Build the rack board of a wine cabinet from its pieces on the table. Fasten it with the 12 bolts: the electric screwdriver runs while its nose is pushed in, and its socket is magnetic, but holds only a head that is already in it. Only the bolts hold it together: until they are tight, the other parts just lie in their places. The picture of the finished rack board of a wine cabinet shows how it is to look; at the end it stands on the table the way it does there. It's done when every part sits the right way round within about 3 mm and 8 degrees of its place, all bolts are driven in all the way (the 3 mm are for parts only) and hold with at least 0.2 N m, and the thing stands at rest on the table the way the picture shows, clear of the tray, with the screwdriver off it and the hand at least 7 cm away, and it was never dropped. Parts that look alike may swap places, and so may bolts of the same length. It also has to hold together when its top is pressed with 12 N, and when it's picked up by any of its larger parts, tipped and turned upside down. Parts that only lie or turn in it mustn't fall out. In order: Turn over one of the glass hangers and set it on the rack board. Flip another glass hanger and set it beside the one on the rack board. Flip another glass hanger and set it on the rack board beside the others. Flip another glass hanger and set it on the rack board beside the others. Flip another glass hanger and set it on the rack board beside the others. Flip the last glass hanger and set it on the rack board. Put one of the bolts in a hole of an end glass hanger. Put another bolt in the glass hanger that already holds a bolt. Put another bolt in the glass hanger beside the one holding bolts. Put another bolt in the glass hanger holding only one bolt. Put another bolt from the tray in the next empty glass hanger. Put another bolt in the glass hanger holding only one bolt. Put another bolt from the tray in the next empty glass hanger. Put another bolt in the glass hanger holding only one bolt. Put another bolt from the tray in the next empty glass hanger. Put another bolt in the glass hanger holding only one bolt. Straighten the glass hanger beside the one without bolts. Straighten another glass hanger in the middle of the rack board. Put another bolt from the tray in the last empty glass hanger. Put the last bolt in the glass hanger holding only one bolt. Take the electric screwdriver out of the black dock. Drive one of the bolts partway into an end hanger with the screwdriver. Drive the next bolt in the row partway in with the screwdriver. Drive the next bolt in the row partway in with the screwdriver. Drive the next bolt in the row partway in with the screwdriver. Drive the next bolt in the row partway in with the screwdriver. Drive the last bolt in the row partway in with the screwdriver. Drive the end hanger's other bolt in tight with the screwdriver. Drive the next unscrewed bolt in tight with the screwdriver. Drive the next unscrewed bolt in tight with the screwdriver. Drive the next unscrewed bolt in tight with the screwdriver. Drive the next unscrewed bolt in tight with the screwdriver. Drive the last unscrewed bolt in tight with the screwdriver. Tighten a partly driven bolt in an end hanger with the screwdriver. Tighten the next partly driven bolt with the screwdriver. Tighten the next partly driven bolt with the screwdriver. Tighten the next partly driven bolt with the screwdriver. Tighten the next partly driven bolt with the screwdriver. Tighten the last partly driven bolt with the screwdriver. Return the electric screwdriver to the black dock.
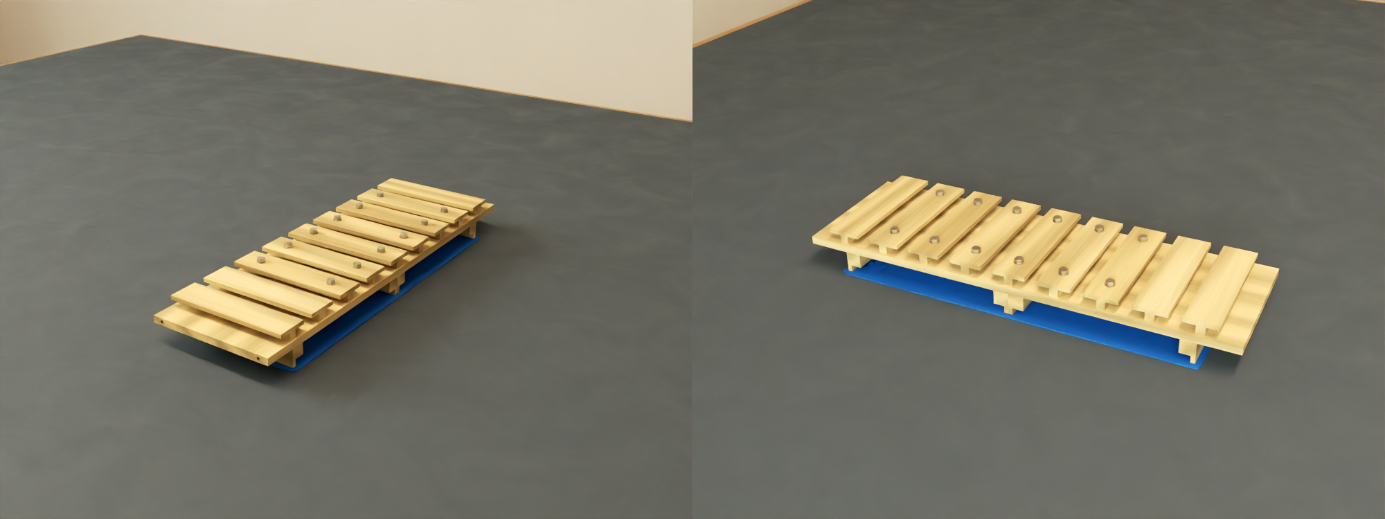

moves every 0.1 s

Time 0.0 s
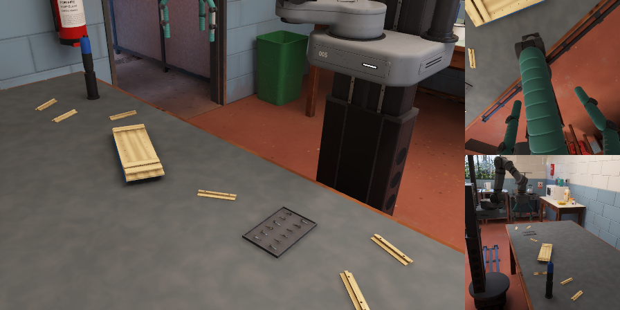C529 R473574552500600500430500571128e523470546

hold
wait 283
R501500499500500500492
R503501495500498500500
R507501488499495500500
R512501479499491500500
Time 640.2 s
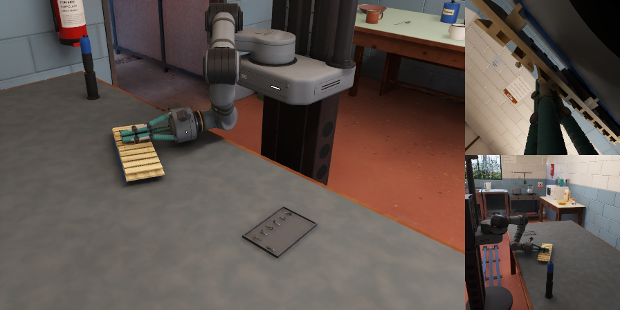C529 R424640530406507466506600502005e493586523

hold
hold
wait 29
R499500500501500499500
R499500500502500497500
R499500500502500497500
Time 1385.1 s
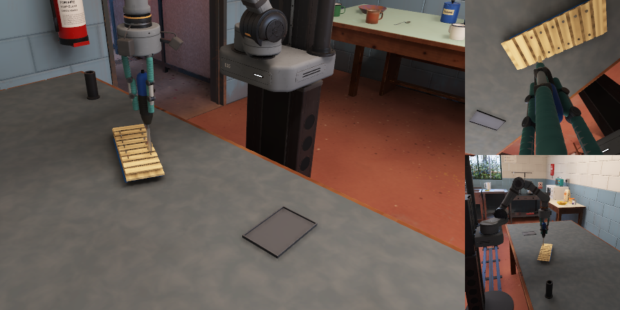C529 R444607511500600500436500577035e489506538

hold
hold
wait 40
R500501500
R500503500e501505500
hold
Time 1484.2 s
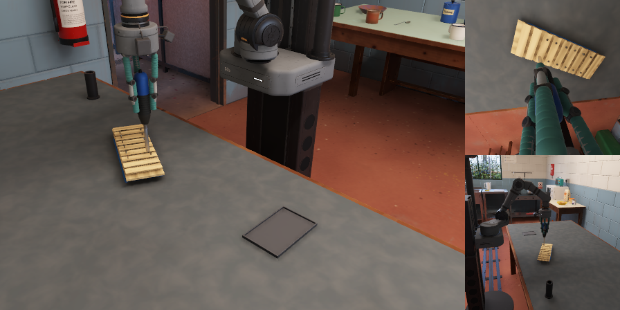C529 R443607511500600500401500512035e488508539

R505501504
R504500503500499500500
R502500502
hold
hold
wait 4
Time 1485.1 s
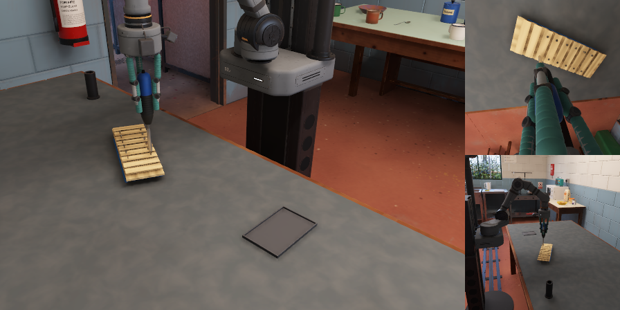C529 R444607512500600500401500511035e489507540

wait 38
R500501501
R500504501e501505500
hold
hold
hold
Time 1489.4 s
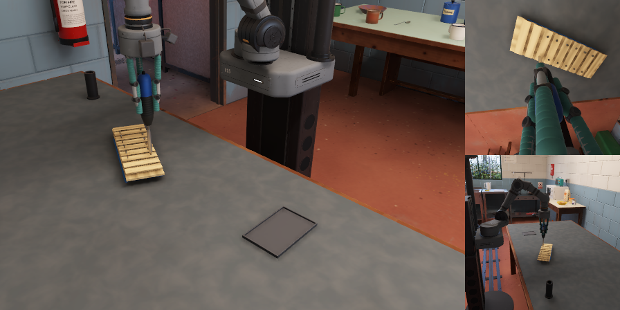C529 R444608512500600499401500511035e490508540

R500501500
hold
hold
hold
hold
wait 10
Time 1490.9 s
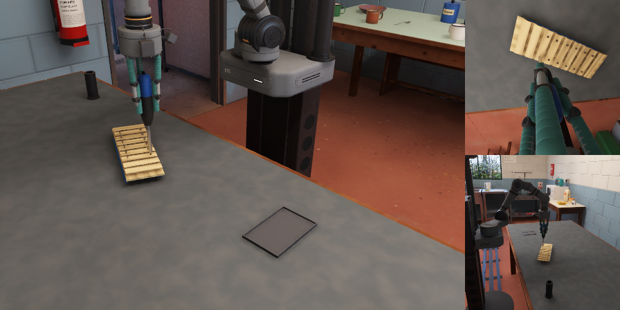C529 R444608512500600499401500511035e490508540

hold
hold
hold
hold
hold
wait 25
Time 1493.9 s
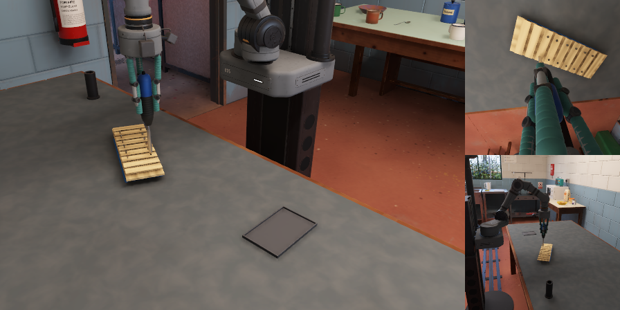C529 R444608512500600499401500511035e490508540

R500498500
R500493500
R498492497
R495495495
R494499494
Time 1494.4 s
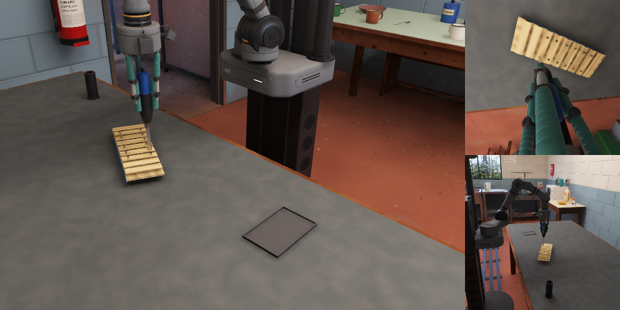C529 R444606511500600500401500511035e489508539

hold
R499499499500500501500
hold
hold
hold
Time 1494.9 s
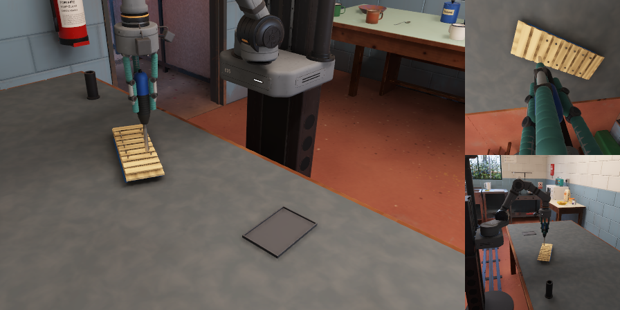C529 R443606510500600500401500511035e489509539

hold
hold
hold
hold
hold
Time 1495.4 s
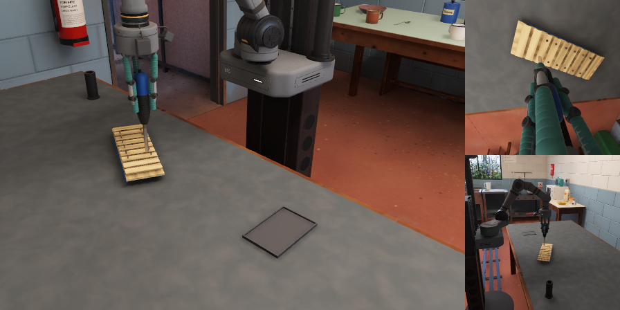C529 R443606510500600500401500511035e489509539

hold
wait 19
R501499501500503500500
R501499501500507500500
R502499502500512500500
R502499502500517500500
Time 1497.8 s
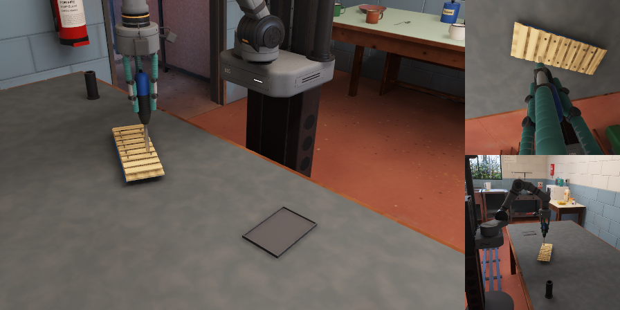C529 R443607511500600500403500524035e489509539

R503500503500520499500
R502500503500521499500
R502500503500521500500
R502500502500520500500
R503499502500517500500
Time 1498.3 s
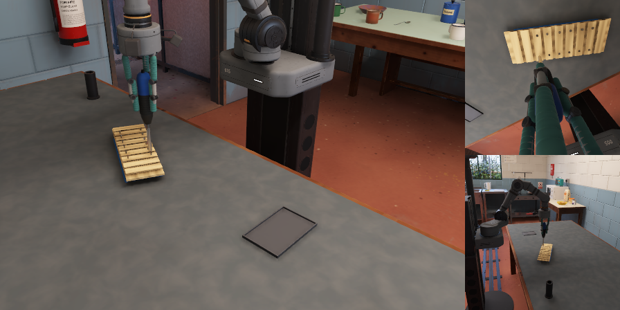C529 R444607512500600500419500559035e490509539

R502499502500514500500
R501499501500509500500
hold
hold
hold
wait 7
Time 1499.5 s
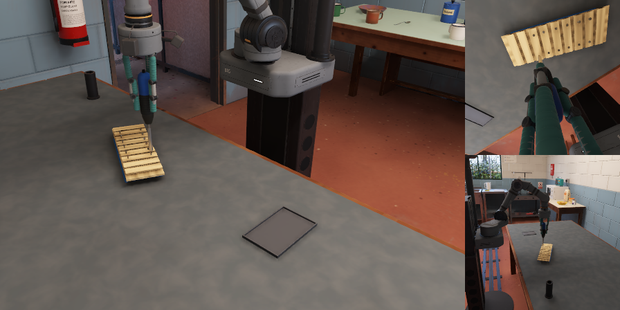C529 R445607512500600500426500567035e491509540

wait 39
R499498500
hold
hold
hold
hold
hold
hold
hold
hold
hold
hold
hold
hold
hold
hold
hold
hold
hold
hold
hold
hold
hold
hold
hold
hold
hold
hold
hold
hold
hold
hold
hold
hold
hold
hold
hold
hold
hold
hold
R500501500
R500504500e500507500
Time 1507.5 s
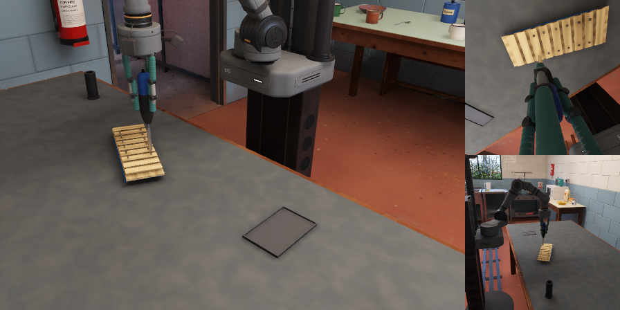C529 R444607512500600500426500567035e490509539

R500504500
hold
R500500501
hold
hold
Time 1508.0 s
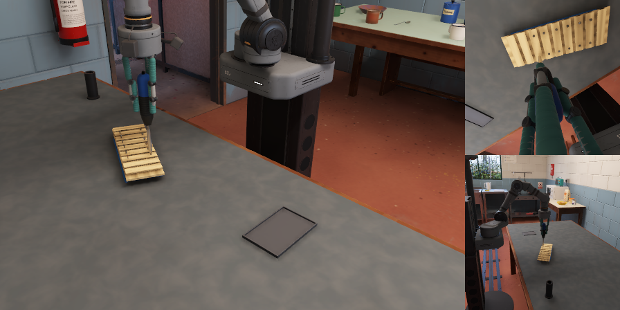C529 R444608512500600500426500567035e491510540

hold
hold
hold
hold
hold
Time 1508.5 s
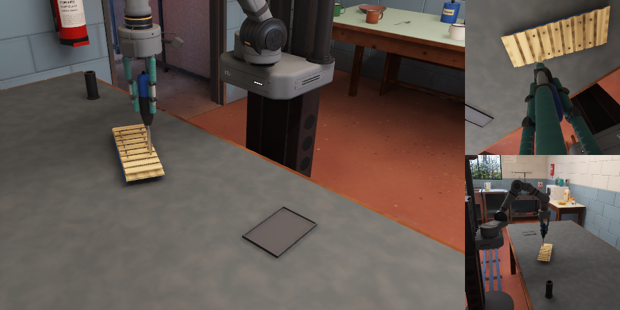C529 R444608512500600500426500567035e491510540

hold
hold
hold
hold
hold
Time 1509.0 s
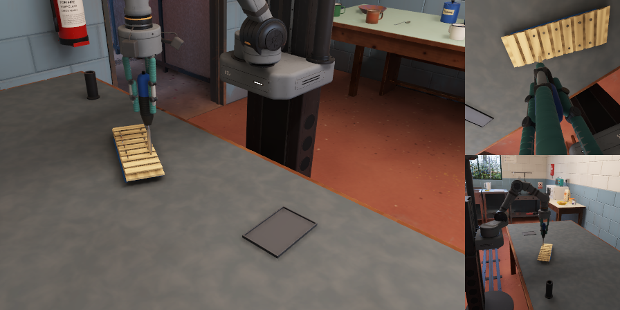C529 R444608512500600500426500567035e491510540

hold
hold
hold
hold
hold
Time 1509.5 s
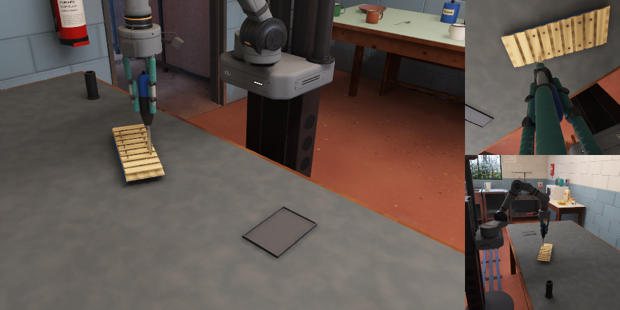C529 R444608512500600500426500567035e491510540

hold
hold
hold
hold
hold
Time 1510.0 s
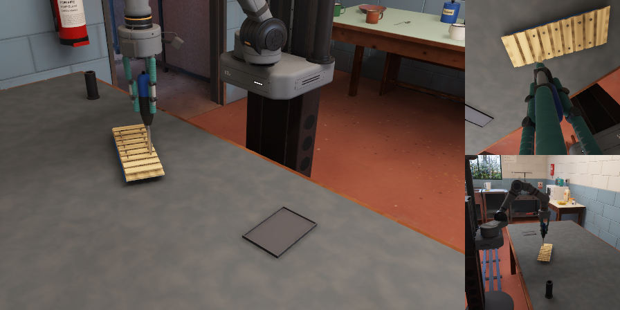C529 R444608512500600500426500567035e491510540

hold
hold
R500497500
R500492500
R497491500
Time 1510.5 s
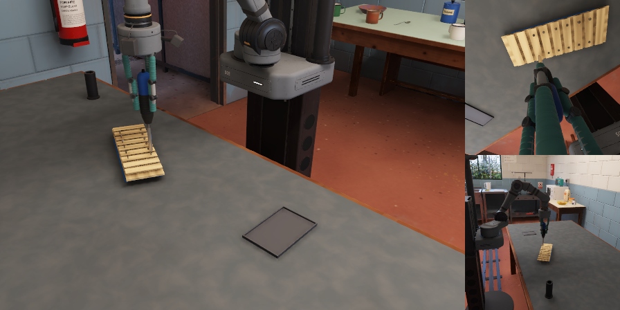C529 R444606512500600500426500567035e491510540

R493496499
R494500499
hold
hold
hold
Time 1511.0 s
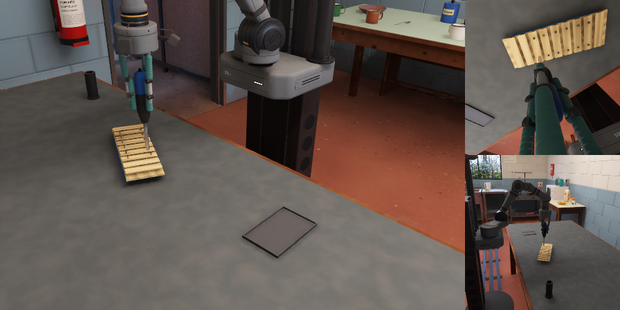C529 R443606512500600500426500567035e489510540

R500499500
hold
hold
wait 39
R501499500500499500500
R502499500500494500500
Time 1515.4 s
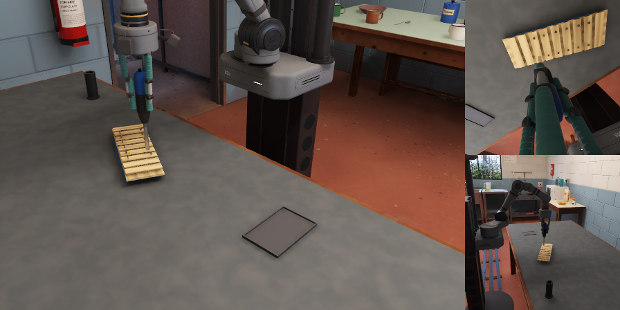C529 R442606512500600500425500566035e489510540

R504500500499489500500
R505500500499487501500
R505499501500488501500
R504499500500493500500
hold
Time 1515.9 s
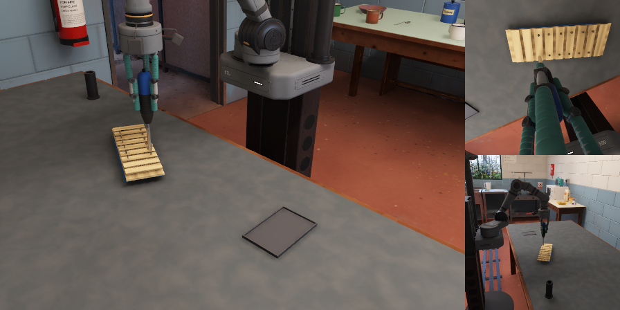C529 R445607512500600499414500551035e491509540

hold
hold
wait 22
R500499501
R499499501
hold
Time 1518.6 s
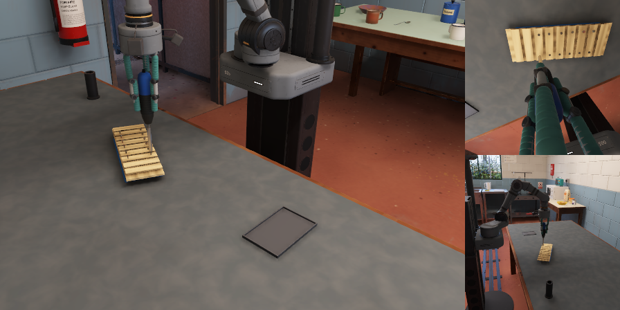C529 R445607512500600499414500551035e491510540

hold
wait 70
R501499500
R501499501
hold
hold
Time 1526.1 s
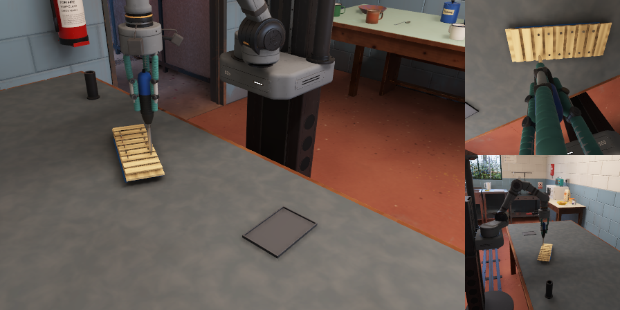C529 R445607512500600499414500551035e491509540

hold
hold
hold
hold
hold
hold
hold
hold
hold
hold
hold
hold
hold
hold
hold
hold
hold
hold
hold
hold
hold
hold
hold
hold
hold
hold
hold
hold
hold
hold
hold
hold
hold
hold
R500499500
R499499499
hold
hold
hold
hold
hold
hold
hold
hold
R500499500
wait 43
R501499501
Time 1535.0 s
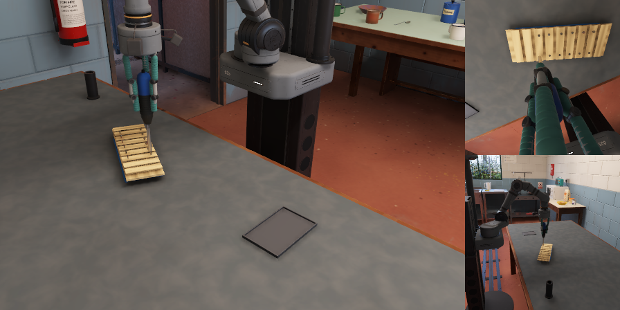C529 R444607512500600499414500551035e491510540

hold
R501499501
hold
hold
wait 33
R500502500
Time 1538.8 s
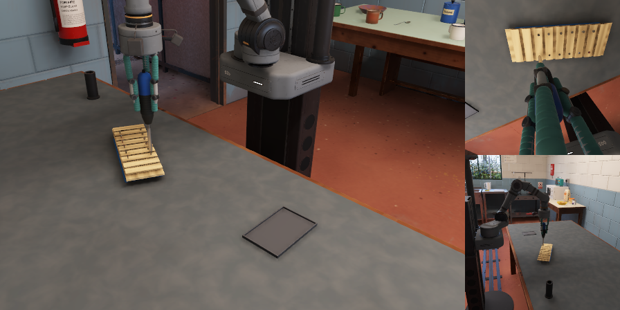C529 R445607512500600499414500551035e491510540

R500504500e501506500
hold
hold
hold
hold
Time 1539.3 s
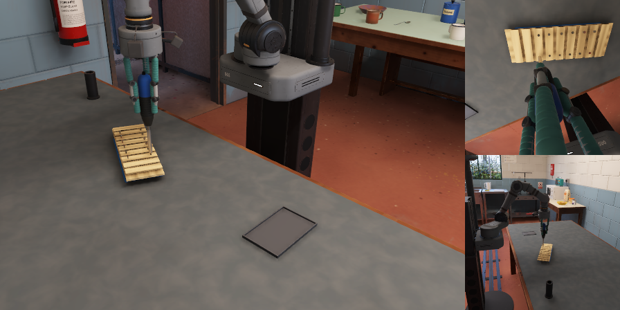C529 R444609512500600499414500551035e491511540

hold
hold
hold
hold
hold
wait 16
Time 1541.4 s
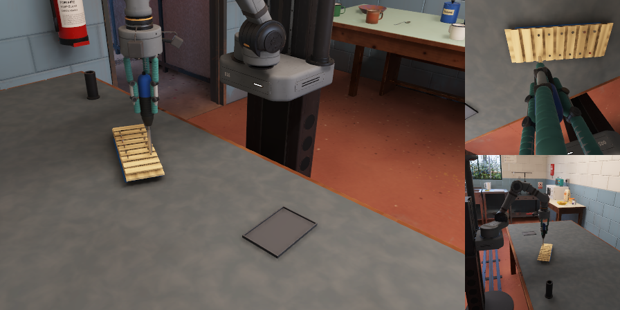C529 R445608512500600499414500551035e491511540

R500500501
R500502501
hold
hold
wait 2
R500501500
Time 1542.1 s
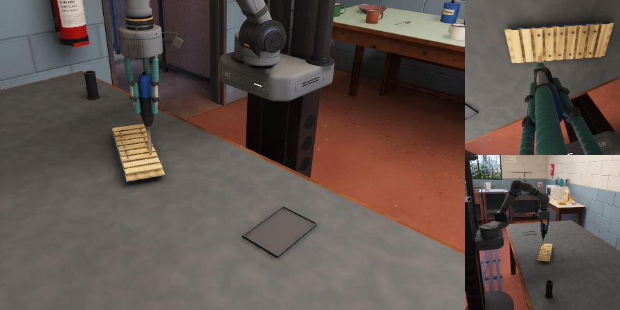C529 R445609512500600499414501551035e491511540

hold
hold
hold
hold
hold
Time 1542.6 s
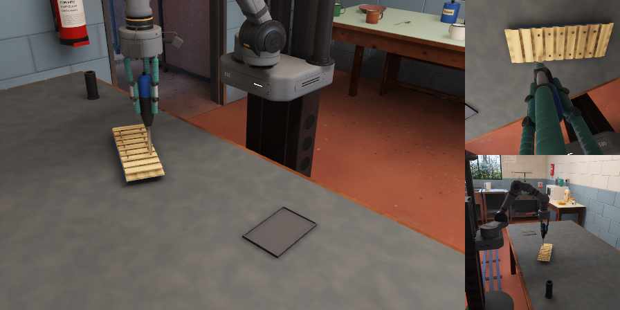C529 R445609512500600499414501551035e491511540

hold
hold
hold
hold
hold
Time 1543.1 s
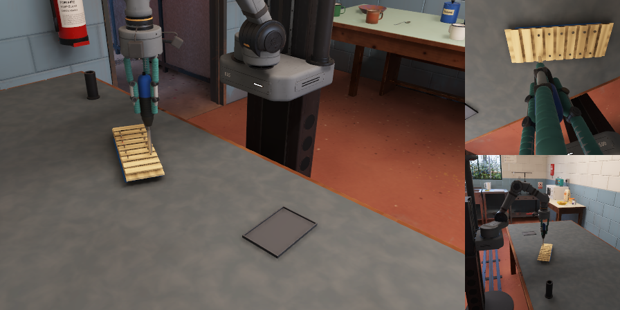C529 R445609512500600499414501551035e491511540

hold
hold
hold
hold
hold
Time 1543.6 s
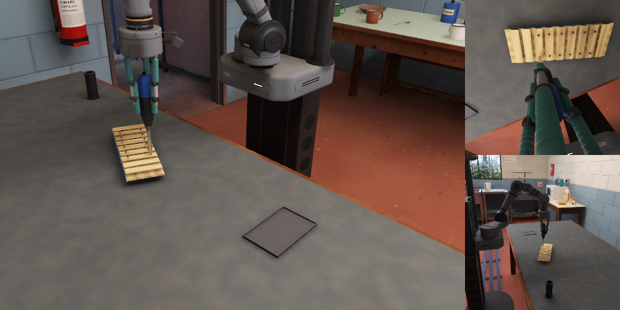C529 R445609512500600499414501551035e491511540

hold
hold
hold
hold
hold
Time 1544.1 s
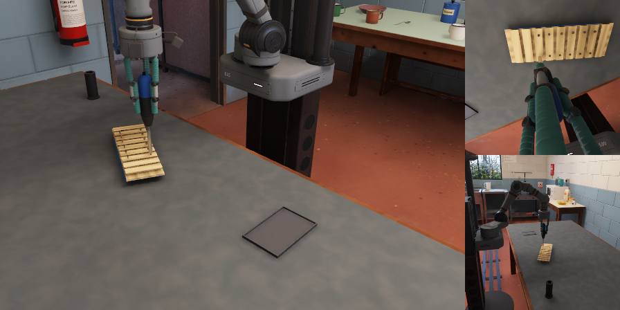C529 R445609512500600499414501551035e491511540

hold
hold
hold
hold
hold
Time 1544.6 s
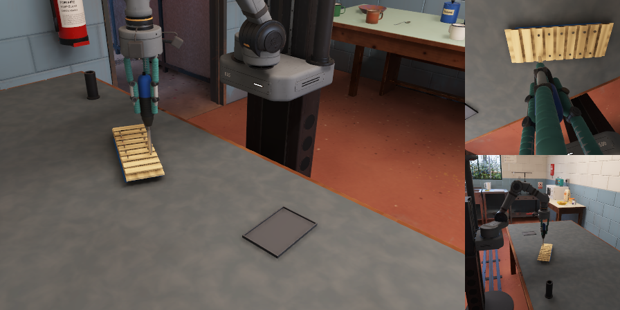C529 R445609512500600499414501551035e491511540

hold
hold
hold
hold
hold
